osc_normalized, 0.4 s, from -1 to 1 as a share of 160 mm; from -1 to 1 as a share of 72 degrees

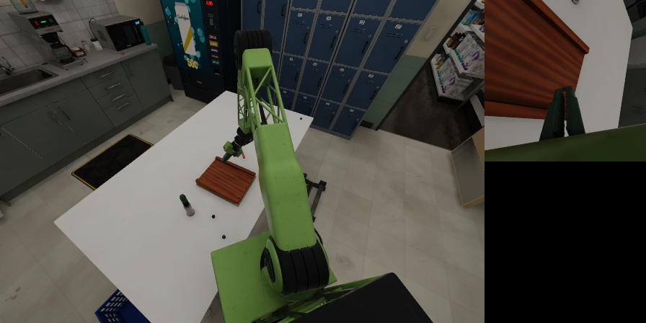R 730 54 109, -7 68 -73, 13 73 67, 6. Base. Head -19 50. Camera 13 169 964, 61 -21 -77, -33 -94 0

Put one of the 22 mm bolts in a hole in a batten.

[-0.626, 0.057, -0.020, -0.154, 0.246, -0.229, 1.00, 0.000, 0.000, 0.000, 0.000, 0.000]
